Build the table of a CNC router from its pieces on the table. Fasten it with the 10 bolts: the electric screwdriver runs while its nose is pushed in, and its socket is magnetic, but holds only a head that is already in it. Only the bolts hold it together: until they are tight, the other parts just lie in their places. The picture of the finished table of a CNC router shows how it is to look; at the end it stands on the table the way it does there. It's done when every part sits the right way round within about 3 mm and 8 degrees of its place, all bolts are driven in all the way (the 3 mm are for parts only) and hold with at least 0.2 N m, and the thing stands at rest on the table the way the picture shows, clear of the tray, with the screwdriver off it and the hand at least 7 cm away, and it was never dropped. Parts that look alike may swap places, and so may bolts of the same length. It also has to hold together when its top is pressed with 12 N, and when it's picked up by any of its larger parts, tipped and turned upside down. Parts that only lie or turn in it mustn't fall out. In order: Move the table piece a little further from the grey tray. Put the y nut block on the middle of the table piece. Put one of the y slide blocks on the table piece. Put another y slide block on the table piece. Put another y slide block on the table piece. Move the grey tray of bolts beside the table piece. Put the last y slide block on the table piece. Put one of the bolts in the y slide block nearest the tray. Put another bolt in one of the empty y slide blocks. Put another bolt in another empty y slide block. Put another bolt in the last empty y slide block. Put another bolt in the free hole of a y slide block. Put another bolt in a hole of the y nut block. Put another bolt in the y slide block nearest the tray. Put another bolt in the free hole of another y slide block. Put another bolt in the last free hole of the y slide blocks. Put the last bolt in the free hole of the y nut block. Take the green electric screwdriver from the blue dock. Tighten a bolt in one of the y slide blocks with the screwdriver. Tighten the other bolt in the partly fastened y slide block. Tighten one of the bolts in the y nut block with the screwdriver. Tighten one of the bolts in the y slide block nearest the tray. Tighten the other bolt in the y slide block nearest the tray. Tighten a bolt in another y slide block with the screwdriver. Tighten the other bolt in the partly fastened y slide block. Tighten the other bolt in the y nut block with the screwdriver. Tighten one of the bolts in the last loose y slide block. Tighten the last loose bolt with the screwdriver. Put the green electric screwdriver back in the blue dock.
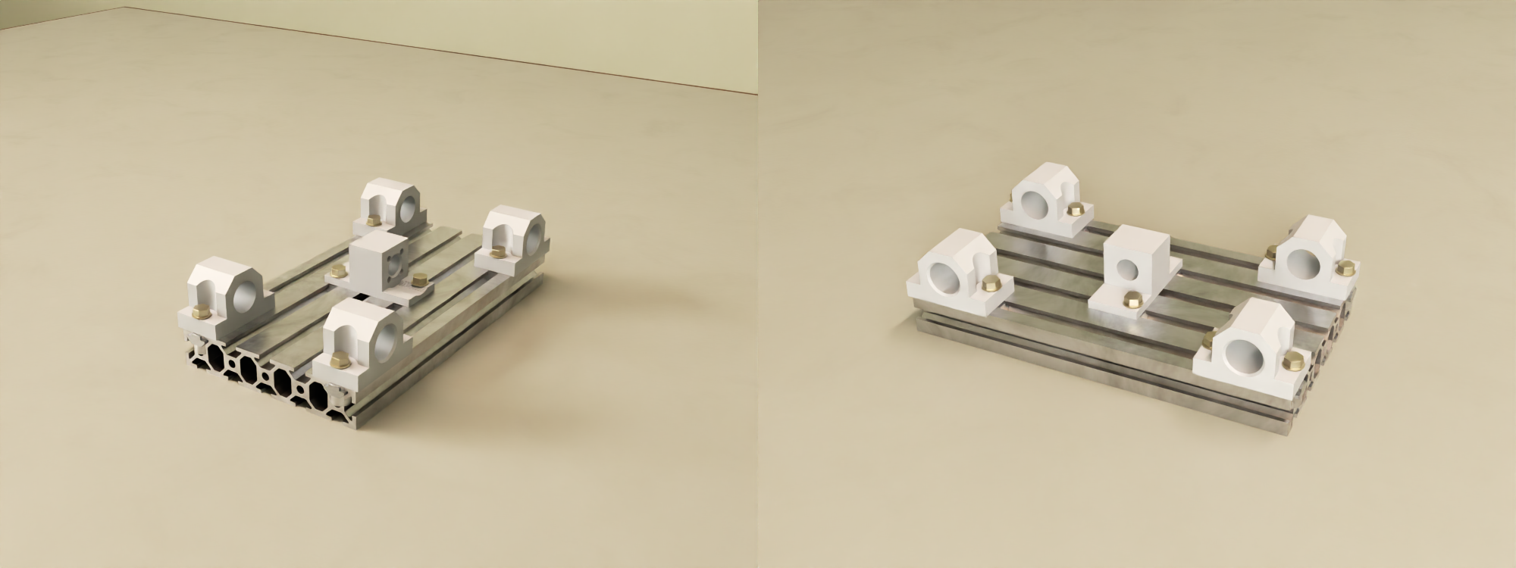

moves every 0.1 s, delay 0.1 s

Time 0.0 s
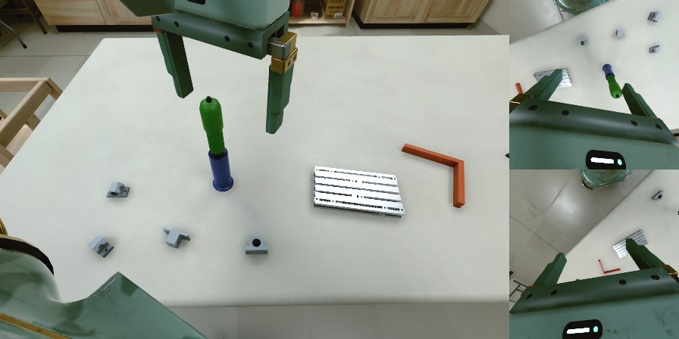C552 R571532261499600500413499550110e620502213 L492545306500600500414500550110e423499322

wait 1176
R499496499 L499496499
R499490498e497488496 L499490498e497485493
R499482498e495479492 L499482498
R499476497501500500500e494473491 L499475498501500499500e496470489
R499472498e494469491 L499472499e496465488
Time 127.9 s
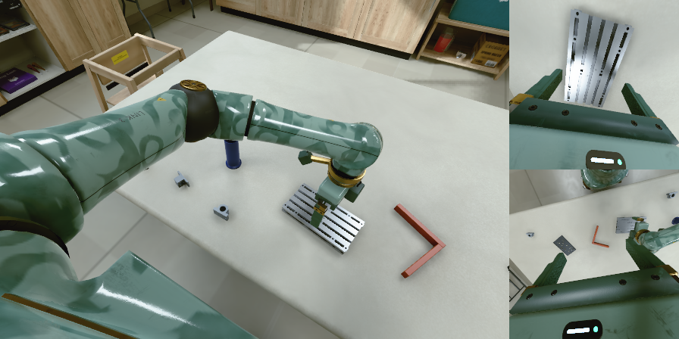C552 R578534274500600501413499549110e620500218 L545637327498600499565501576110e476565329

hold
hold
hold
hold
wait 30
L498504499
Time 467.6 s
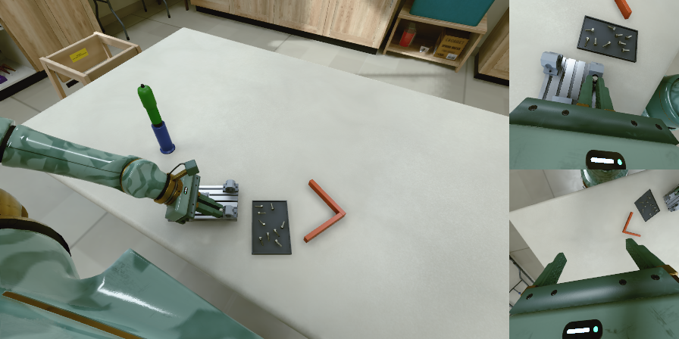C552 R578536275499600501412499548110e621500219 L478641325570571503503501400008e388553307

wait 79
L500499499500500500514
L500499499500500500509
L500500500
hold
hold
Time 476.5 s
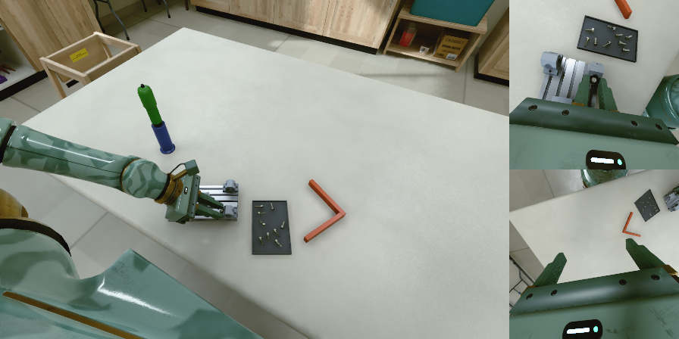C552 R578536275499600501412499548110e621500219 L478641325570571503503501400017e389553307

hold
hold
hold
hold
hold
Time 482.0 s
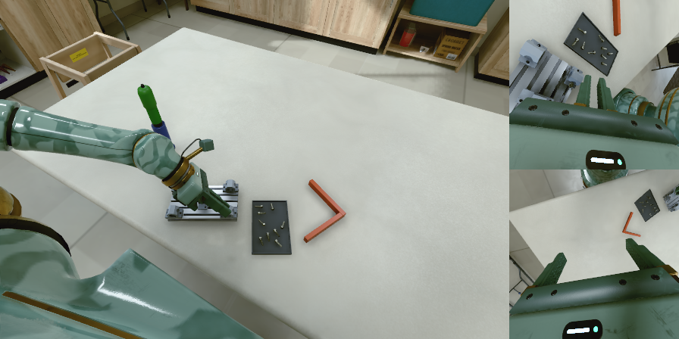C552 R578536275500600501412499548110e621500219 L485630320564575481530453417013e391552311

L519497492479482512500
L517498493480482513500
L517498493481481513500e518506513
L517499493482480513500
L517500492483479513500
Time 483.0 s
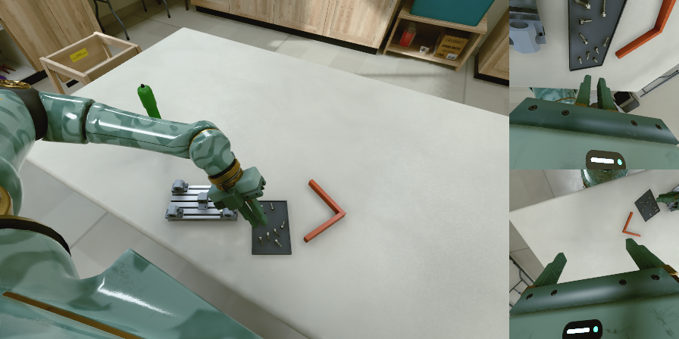C552 R578536275500600501412499548110e621500219 L505630312548580464587453513013e411562323

L514504494485478514500
L513504495485478514500
L511504495485478513500
L509506496486479513500e513505503
L508508496488481512500
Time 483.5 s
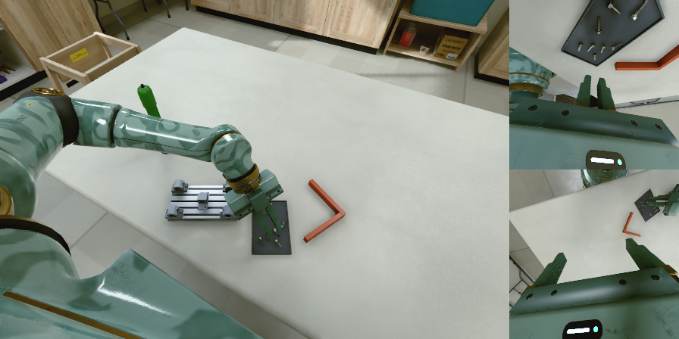C552 R578536275499600501412499548110e621500219 L512633310544580460582482554013e418566325

L506510496491486509500
L503513498495493504500
L502513499
L501508500
L500502500
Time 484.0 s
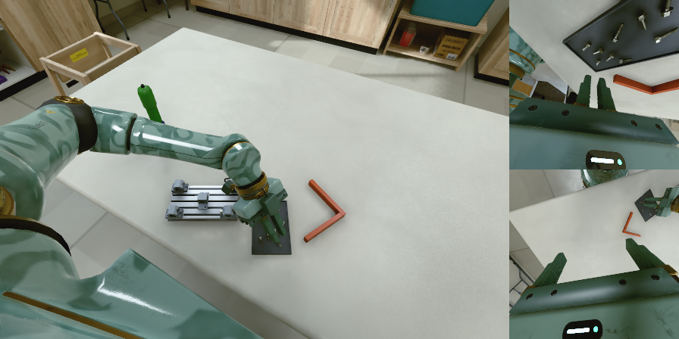C552 R578536275499600501412499548110e621500219 L514639309543580457570501571013e423570325

hold
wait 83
L500500499
L499505500
L499510500
L499512500501501500500
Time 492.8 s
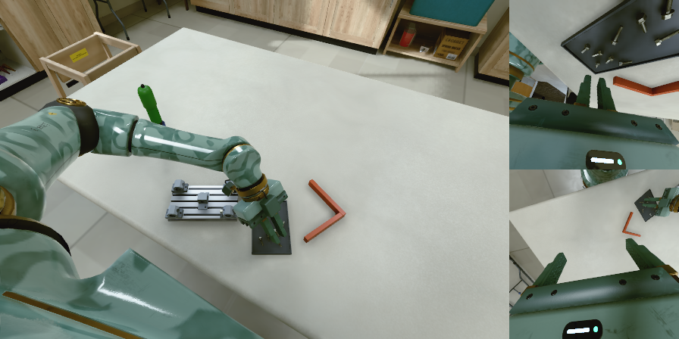C552 R578536275499600501412499548110e621500219 L514641309543580457570501571013e423572325

L499512501
L498511501
L498509499
L499505499
hold
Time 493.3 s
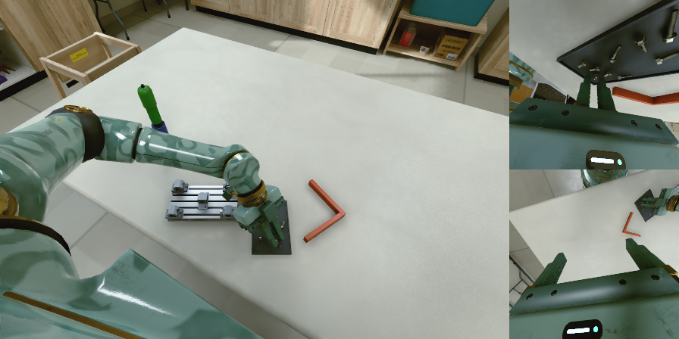C552 R578536275499600501412499548110e621500219 L514647309542580457571500571013e424574324

hold
L500499500500500500487
hold
hold
hold
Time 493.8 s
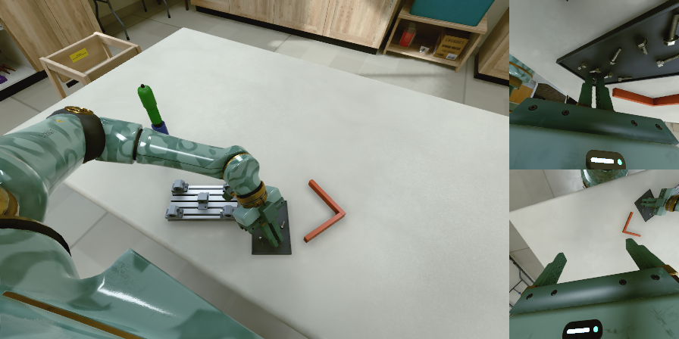C552 R578536275499600501412499548110e621500219 L514647309542580457571500571008e424574324

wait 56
L500494500
L501486500
L499482501501498503500
L495483502504496509500
L486486505507493516500
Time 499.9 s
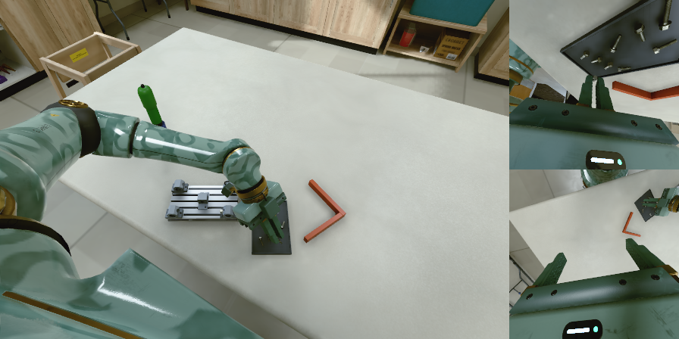C552 R578536275499600501412499548110e621500219 L513641309539583461568503573008e424570326

L476487509509490521500
L465487512509488523500
L456486515510488524500
L451488516510489524500e494475506
L449491516510489525500
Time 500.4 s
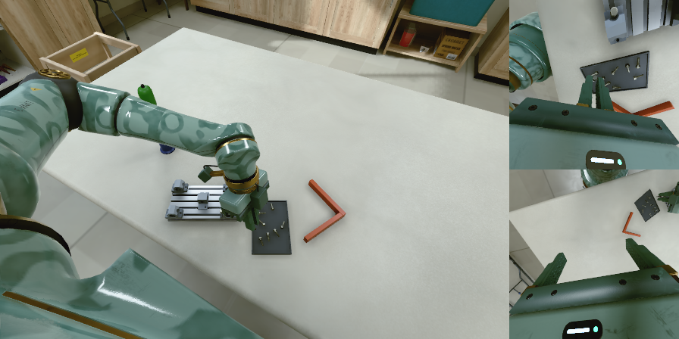C552 R578536275499600501412499548110e621500219 L495634315510597479550513586008e422560329

L450494514510488525500
L450495512510488526500
L451497511510488526500
L455499511510488525500
L459501510511488526500
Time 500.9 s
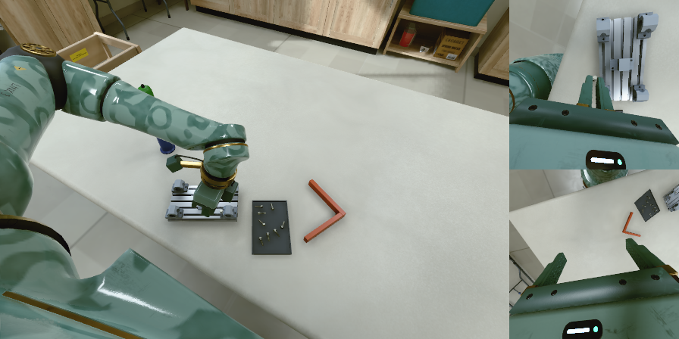C552 R578536275499600501412499548110e621500219 L469631322468595494523514596008e420552331

L464502509511488526500
L472504507510489524500
L481507504508491520500
L489510501505494514500
L495514500
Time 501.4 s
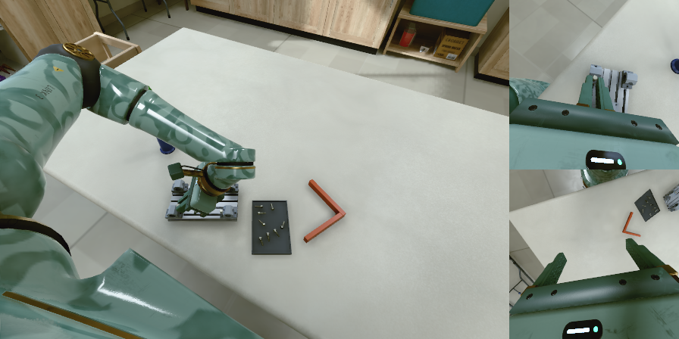C552 R578536275500600501412499548110e621500219 L453634325433574498500502600008e430553334

L499512500
hold
hold
hold
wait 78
L499501500
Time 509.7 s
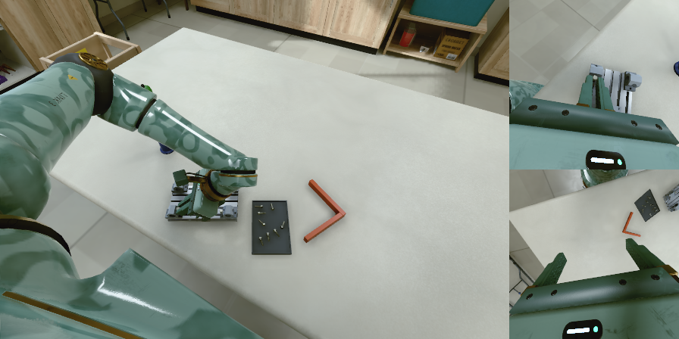C552 R578536275499600501412499548110e621500219 L453638325431572498498501600008e433556334

L500503501
L500504501
L500504500
hold
L500501499
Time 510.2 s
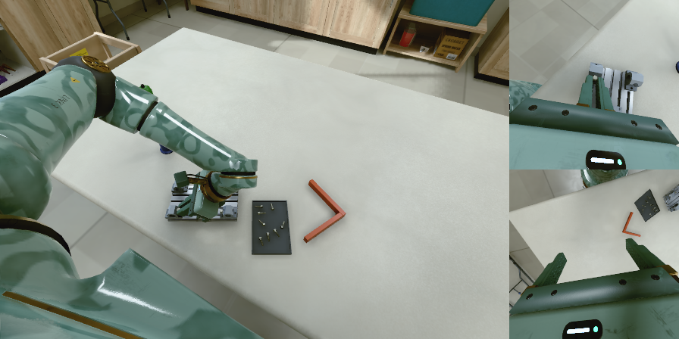C552 R578536275499600501412499548110e621500219 L453639325431572498498501600008e433557333

L500502499
L500502500
hold
L499501500
hold
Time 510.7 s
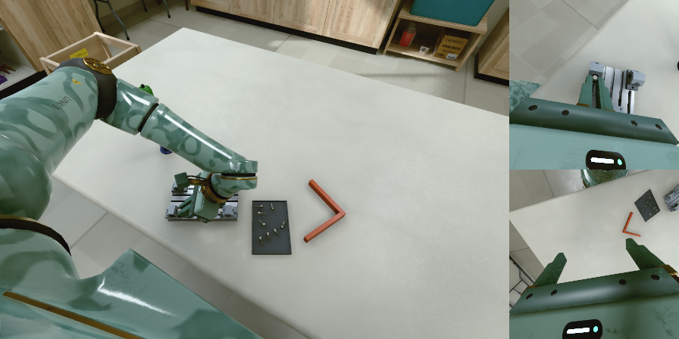C552 R578536275499600501412499548110e621500219 L453640325431572498499501600008e434558333

hold
L500500499
L500501499
L500502500
hold
L500501500
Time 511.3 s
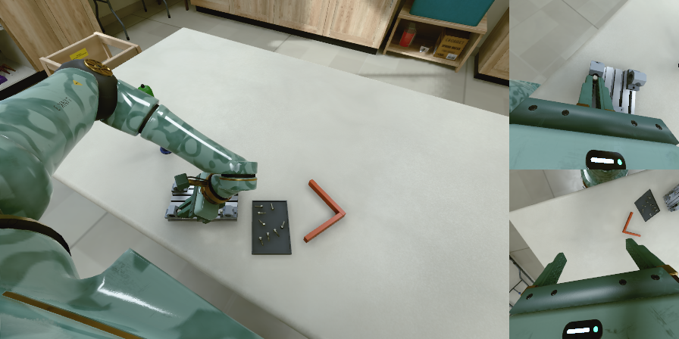C552 R578536275499600501412499548110e621500219 L453641325431572498498501600008e434558333

L501502500
L501502499
hold
hold
hold
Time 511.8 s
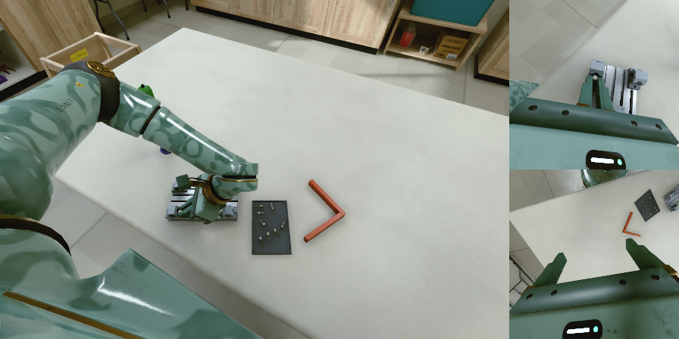C552 R578536275499600501412499548110e621500219 L453642325431572498498501600008e434559333

hold
hold
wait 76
L500500500500500500514
L500500500500500500509
hold
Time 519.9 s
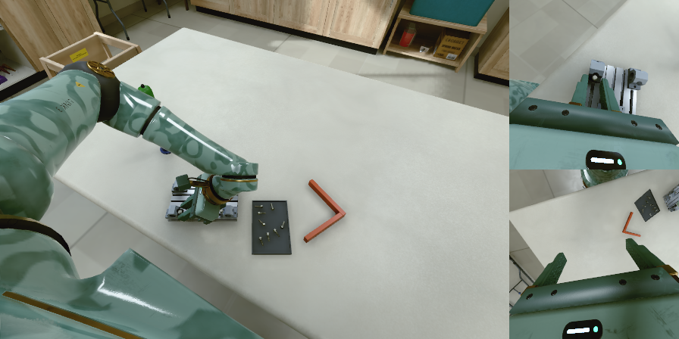C552 R578536275499600501412499548110e621500219 L453642325431572498498501600022e434559333

hold
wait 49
L500499500
L502493500
L505486500
L509483499497503496500
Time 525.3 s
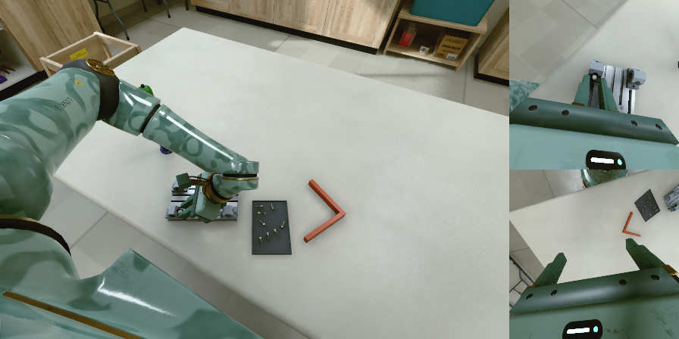C552 R578536275499600501412499548110e621500219 L454640325431572498498501600017e434558333

L511484499494508490500e490484502
L514488497491511486500
L518492495488514483496
L525494492486515481500
L532493489486515480500
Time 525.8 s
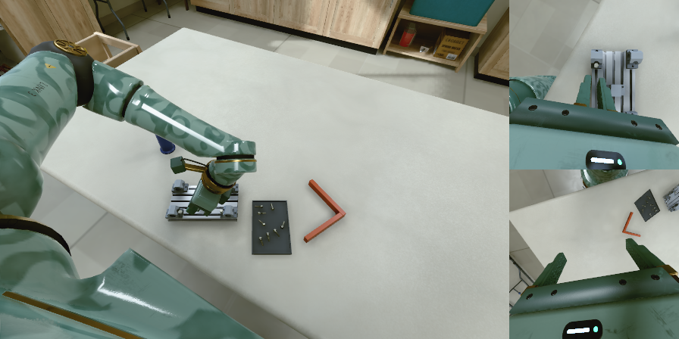C552 R578536275499600501412499548110e621500219 L462633324449586497519515597013e428552334

L535494488486516480500
L534495488487516481500
L533497488487515480500
L531498489486515480500
L531500490486515480500
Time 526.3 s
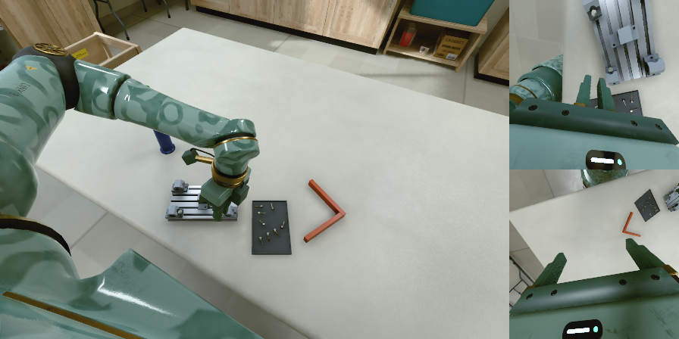C552 R578536275499600501412499548110e621500219 L481631318482597484554523581013e423552332

L532503489486515480500
L532504489486515480500
L531505489486516480500
L526505490486516480500
L520505490486515480500
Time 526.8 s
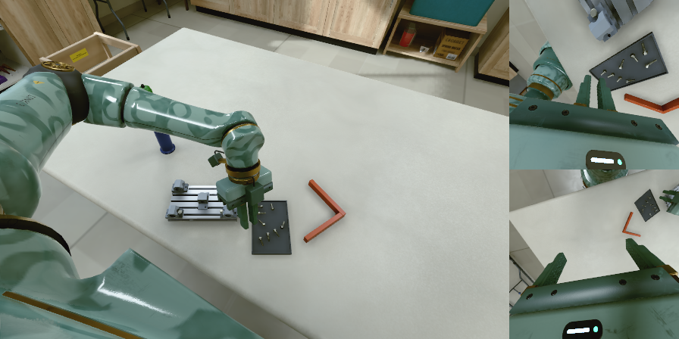C552 R578536275499600501412499548110e621500219 L498633313509592461582515555013e424558331

L514507492488512482500
L510510494491510485500
L506513496495506492500
L502515498498502497500
L500511499
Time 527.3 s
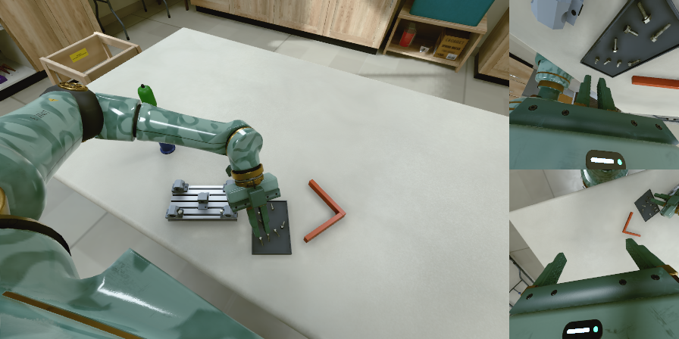C552 R578536275499600501412499548110e621500219 L505638310522580444593500537013e426566328

L500504499500500500500
hold
hold
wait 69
L500501500
L499507500500501500500
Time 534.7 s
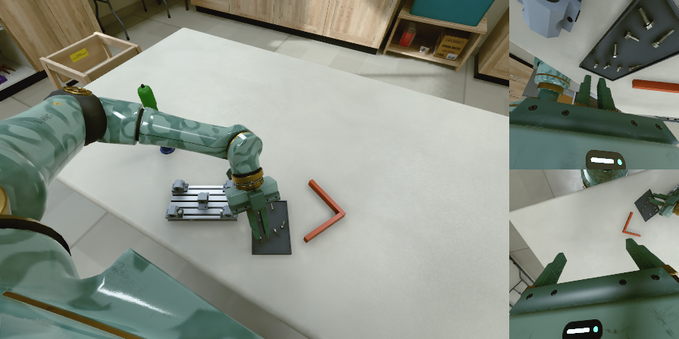C552 R578536275499600501412499548110e621500219 L505640310522580444593500537013e426567328

L498514500500502500500
L498516500
L499514500500501500500
L499508500
hold
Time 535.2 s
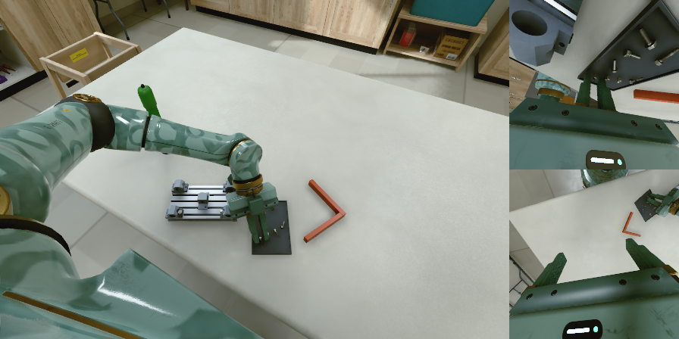C552 R578536275499600501412499548110e621500219 L504647310521580443594500535013e428570327

L500500500
L500500500500500500487
hold
hold
L500499499
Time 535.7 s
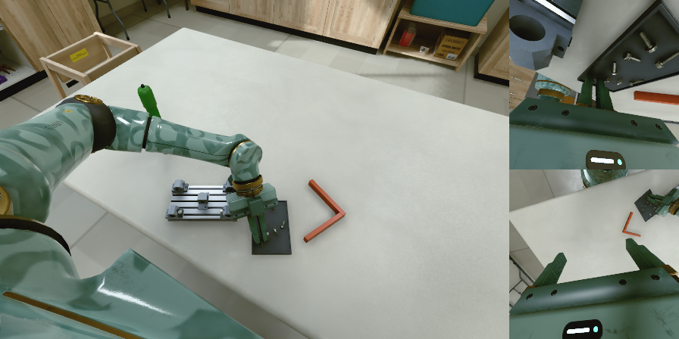C552 R578536275499600501412499548110e621500219 L504648310521580443594500535008e429570327

hold
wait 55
L500495500
L499487500
L498481501502497502500
L497480502505493507500e494483506
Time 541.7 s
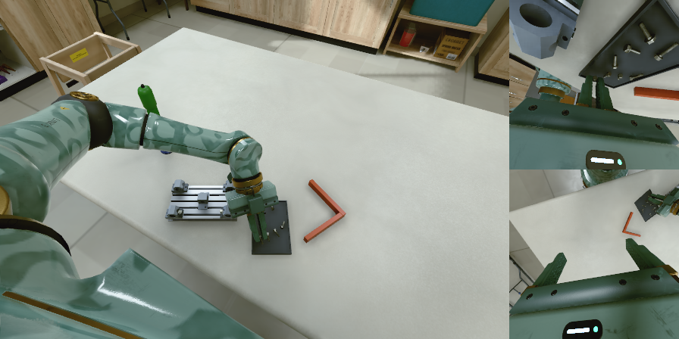C552 R578536275499600501412499548110e621500219 L504644310521580444593501536008e428569327

L492483507509490513500
L486485512512487517500
L477485518513485518500
L469482523513484519500
L463481527513484519500
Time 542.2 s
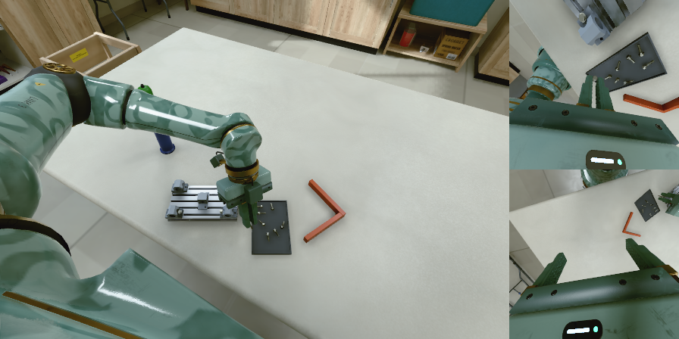C552 R578536275499600501412499548110e621500219 L493633318506594466577517561008e422556330

L462483528514485520500
L463487527514484521500
L465491525514484520500
L466495524514484520500
L467501523514484520500
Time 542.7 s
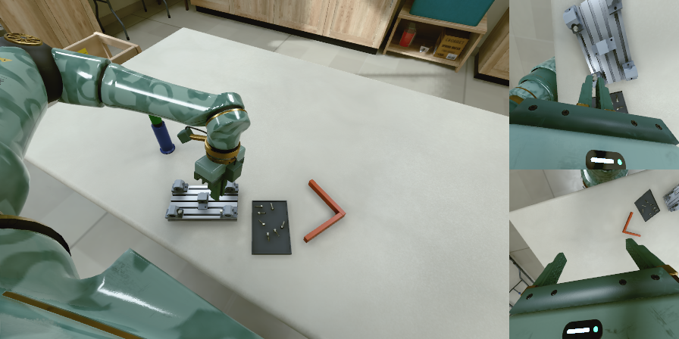C552 R578536275499600501412499548110e621500219 L475627331480597487551522583008e418549331

L468506524514484520500
L466511526514483521500
L469512523514484521500e520501506
L474509517514484520500
L480508512513485518500
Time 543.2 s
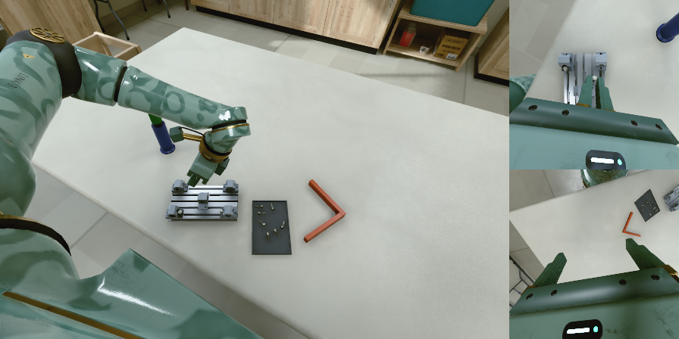C552 R578536275500600501412499548110e621500219 L457631343447585498515511598008e424548333

L486509508511488516500
L493511504507492511500
L498514501503497504500
L500511500
L500505499
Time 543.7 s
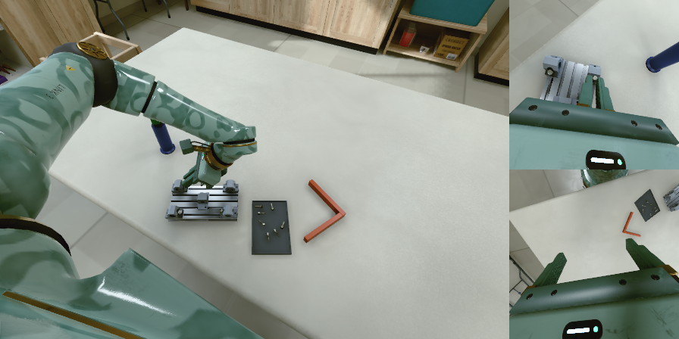C552 R578536275499600501412499548110e621500219 L452638346431573499498499600008e435553334

L500501499500500500500
hold
hold
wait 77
L499501499
L498502498
